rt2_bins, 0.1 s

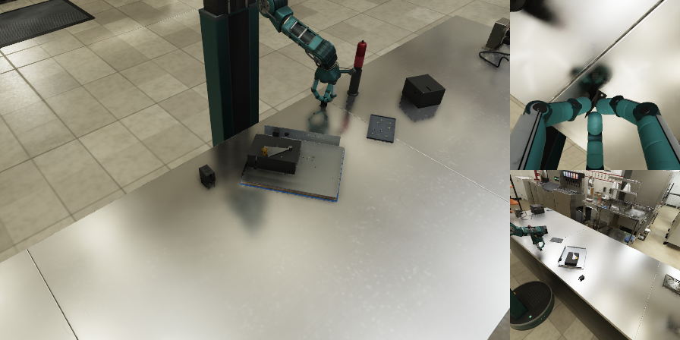R 341 95 36, 0 0 -100, 30 -95 0, 7, tips 0 -14 149, 9 5 148, -10 6 148. Base. Camera 1154 -1002 932, -54 48 -69, 67 74 0

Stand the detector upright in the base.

0 128 128 128 128 128 128 252 128 129 128 127 127 128 129 127 128 128 128 128
